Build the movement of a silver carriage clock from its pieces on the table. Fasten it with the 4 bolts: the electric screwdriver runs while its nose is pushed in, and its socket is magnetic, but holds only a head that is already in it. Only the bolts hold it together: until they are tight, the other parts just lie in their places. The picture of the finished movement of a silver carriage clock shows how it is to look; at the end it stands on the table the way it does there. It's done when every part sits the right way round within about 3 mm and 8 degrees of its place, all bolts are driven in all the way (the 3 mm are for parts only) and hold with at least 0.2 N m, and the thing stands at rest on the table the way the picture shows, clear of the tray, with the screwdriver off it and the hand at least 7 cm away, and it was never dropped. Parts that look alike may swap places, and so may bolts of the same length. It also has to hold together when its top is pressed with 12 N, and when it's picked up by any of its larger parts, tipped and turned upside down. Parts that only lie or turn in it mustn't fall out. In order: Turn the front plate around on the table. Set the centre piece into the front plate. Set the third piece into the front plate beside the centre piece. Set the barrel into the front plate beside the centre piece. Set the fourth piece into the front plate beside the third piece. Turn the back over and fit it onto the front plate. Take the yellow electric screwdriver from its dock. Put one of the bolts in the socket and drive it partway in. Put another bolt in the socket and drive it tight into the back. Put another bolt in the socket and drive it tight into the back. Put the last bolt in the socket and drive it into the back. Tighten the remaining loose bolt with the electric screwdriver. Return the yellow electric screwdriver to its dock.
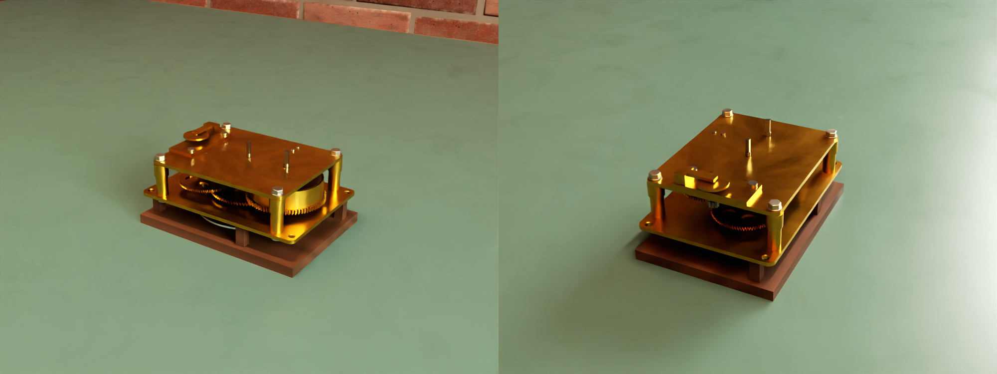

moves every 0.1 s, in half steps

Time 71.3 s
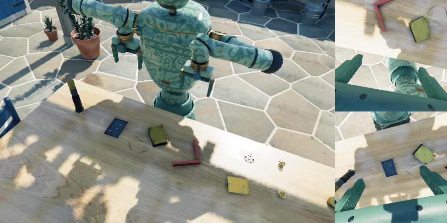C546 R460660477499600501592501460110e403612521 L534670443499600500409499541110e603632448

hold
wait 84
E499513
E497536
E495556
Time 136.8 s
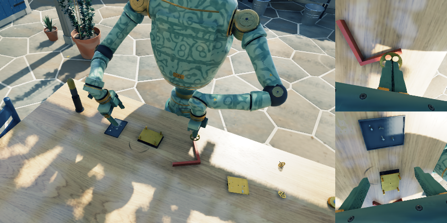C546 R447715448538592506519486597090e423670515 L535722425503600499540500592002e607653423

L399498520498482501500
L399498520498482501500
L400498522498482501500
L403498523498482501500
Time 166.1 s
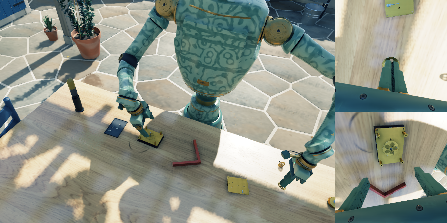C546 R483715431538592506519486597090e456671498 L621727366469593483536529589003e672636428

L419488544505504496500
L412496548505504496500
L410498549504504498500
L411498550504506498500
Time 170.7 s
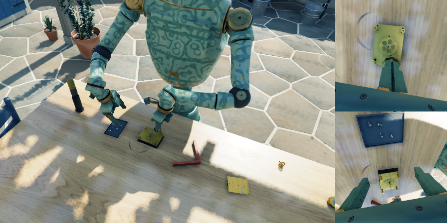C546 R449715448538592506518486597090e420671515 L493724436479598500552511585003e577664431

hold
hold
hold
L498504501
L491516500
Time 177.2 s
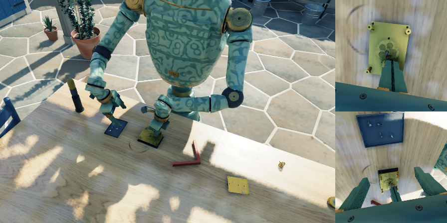C546 R449715448538592506518486597090e420671515 L491737435483599501551508585003e572669435

L501502502498500496500
L500502500500500496500
L500500500499500494500
L498500501500500491500
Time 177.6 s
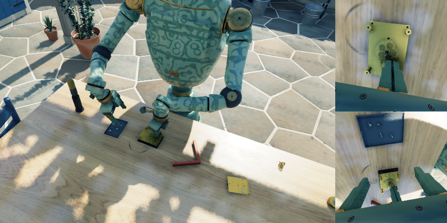C546 R449715448538592506518486597090e420671515 L490737435487599500552507585003e570668435

L497502499500500491500
L498502501500500491500
L500502500498500490500
L500502500500500489500
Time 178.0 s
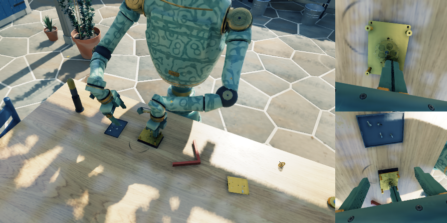C546 R449715448538592506518486597090e420671515 L490737435495600500552503585003e565667435

L500502500500500491500
L500502500499500494500
L500502500498500495500
hold
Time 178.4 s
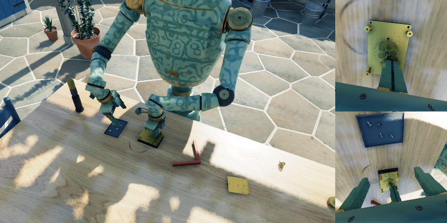C546 R449715448538592506518486597090e420671515 L490737435500600499552501585003e562667435

hold
hold
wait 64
L500502500502500499500
hold
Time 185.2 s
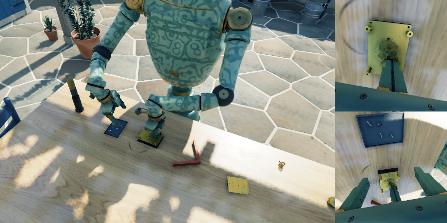C546 R449715448538592506518486597090e420671515 L490737435501600500552500585003e561667435

hold
L500500500500500500514
L500500500500500500512
hold
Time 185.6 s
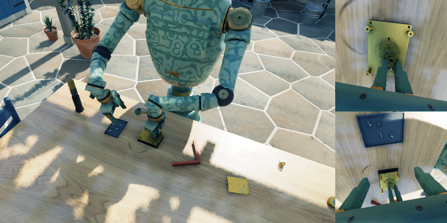C546 R449715448538592506518486597090e420671515 L490737435501600500552499585015e561667435

hold
hold
L500498500
L500492500
L500480500
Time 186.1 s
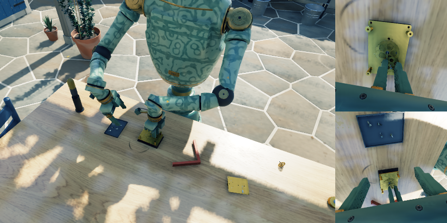C546 R449715448538592506518486597090e420671515 L490736435501600500552499585015e561666435

L504470500500500500504
L512462497
L525462488500498500507
L550474479
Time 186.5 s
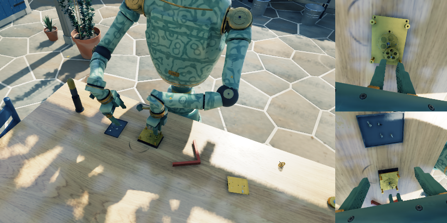C546 R449715448538592506518486597090e420671515 L494729433500600500551500586022e564664432

L572488470500498500506
L585494464
L588498462500498500506
L589498464500496500500
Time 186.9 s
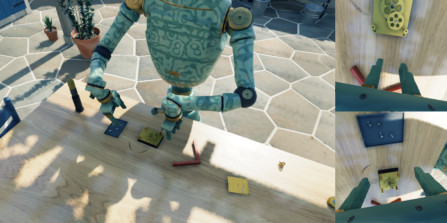C546 R449715448538592506518486597090e420671515 L511728426500600500550501587034e581661428

L591498463502496499507
L592496460
L590496461500498500506
L589500464500498500500
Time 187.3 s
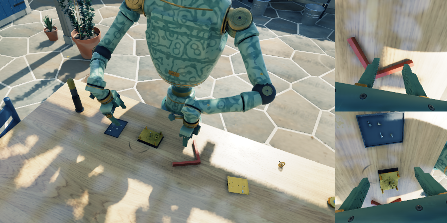C546 R449715448538592506518486597090e420671515 L531727418500600500548500588047e599657429

L591500463500496500506
L590498461
L590498461500498500507
L588498462499498498500
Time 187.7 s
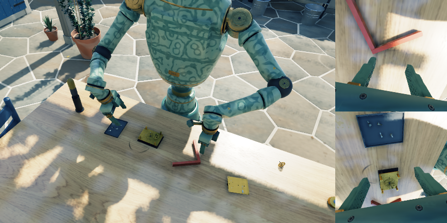C546 R449715448538592506518486597090e420671515 L550727409499600500547500588060e614651432

L588498462499496498506
L588498462500496500500
L588498462500498500506
L589496459500498500500
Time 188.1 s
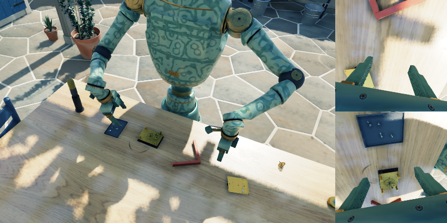C546 R449715448538592506518486597090e420671515 L566727402500600500545501589072e625644437

L589496459500496500507
L591498463
L591498463500498500506
L593496462500498500500
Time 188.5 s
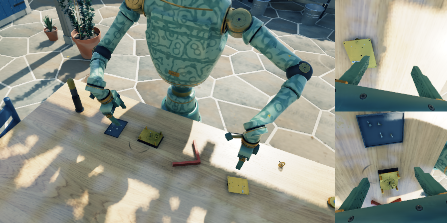C546 R449715448538592506518486597090e420671515 L588726393499600500543500590085e632639441

L586496463500496500504
L577496467
L563498474
L545498482
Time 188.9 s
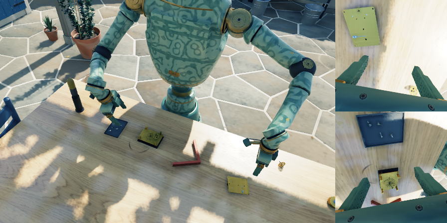C546 R449715448538592506518486597090e420671515 L603726386499600500542500591089e635636443

L524498491
L511498495500498500500
L504498498500498500505
hold
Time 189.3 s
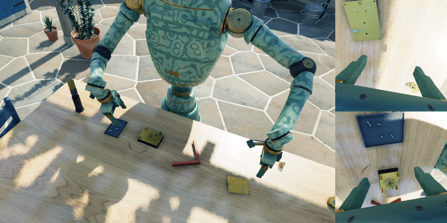C546 R449715448538592506518486597090e420671515 L605725385499600500541500591094e635636443

L501500502499500498497
hold
hold
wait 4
B500501500
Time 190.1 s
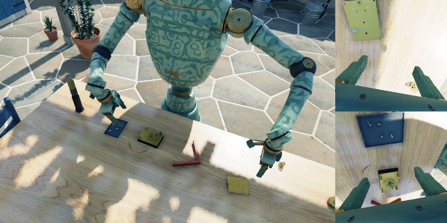C546 R449715448538592506518486597090e420671515 L605725385500600500541500591091e635636443

B500505500
B500512500
B500520500
B500527500
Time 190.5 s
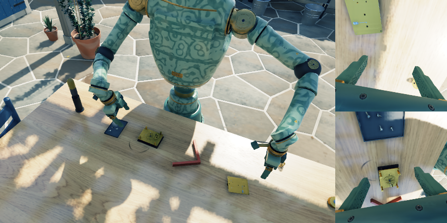C546 R454715445538592506518486597090e425671513 L611725383500600500541500591091e639636441

B501534500
B501539500
L500500500 B501544499
B500549499
